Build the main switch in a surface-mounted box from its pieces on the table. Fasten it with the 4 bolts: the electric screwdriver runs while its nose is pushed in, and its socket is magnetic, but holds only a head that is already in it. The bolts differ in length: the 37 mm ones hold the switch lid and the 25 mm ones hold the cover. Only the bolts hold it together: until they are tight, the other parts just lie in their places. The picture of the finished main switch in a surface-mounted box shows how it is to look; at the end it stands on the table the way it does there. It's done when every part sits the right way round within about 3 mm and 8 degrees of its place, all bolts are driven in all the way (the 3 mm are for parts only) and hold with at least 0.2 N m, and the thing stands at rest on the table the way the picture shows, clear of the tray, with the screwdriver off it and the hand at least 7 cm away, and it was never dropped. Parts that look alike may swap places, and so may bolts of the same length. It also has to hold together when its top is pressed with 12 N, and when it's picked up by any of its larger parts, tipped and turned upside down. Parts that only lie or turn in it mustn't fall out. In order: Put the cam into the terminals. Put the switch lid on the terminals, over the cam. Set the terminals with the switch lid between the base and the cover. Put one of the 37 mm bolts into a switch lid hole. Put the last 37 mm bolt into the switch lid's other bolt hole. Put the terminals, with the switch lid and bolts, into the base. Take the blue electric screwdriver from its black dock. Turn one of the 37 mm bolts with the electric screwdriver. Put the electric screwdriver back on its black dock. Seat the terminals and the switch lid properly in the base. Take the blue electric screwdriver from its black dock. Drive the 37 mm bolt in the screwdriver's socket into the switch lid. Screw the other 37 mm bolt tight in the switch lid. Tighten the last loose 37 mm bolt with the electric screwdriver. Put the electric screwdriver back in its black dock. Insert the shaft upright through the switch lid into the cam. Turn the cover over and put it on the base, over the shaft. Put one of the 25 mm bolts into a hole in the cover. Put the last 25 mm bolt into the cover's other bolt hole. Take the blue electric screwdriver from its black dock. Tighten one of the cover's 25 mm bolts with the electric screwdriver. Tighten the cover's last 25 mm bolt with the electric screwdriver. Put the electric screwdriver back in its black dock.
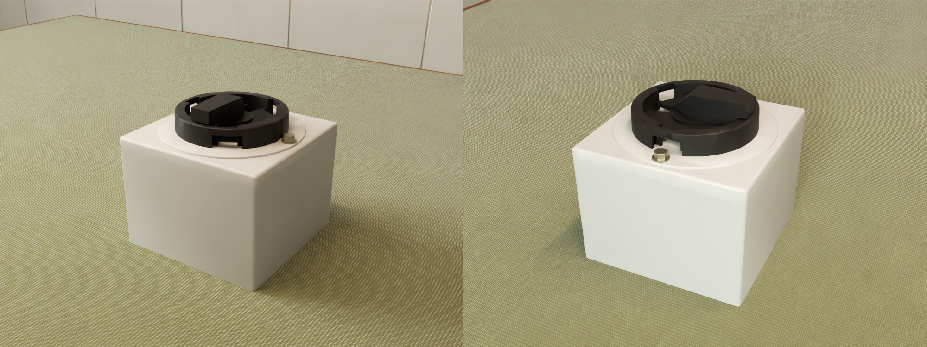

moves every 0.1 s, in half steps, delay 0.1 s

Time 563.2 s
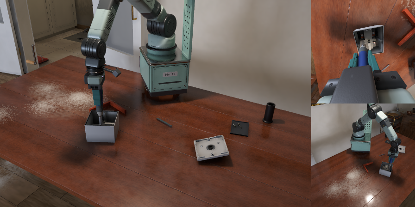C528 R443656539500600500503500600030e468546597

hold
hold
hold
hold
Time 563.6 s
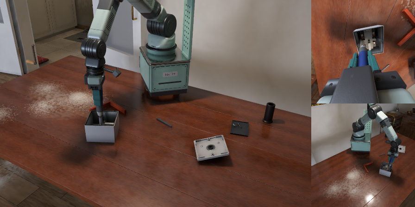C528 R443656538500600500503500600030e468546597

Re512502491
hold
hold
hold
